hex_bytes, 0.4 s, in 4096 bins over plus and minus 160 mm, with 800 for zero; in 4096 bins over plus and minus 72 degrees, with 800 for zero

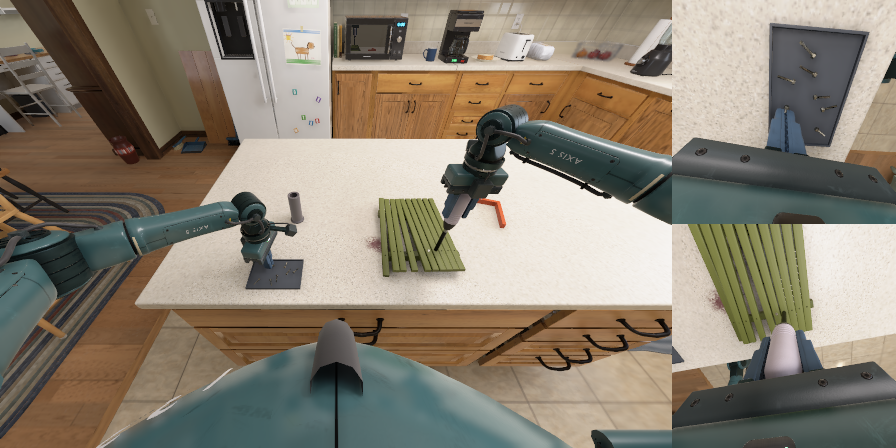R 292 367 409, -2 100 0, 100 2 1, 33. L -195 538 379, 0 100 0, -16 0 -99, 2. Base. Head 0 45. Camera 553, 0 71 71, 100 0 0

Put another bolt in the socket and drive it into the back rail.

800800800800800800FF3800800800800800800FFF800800800800800
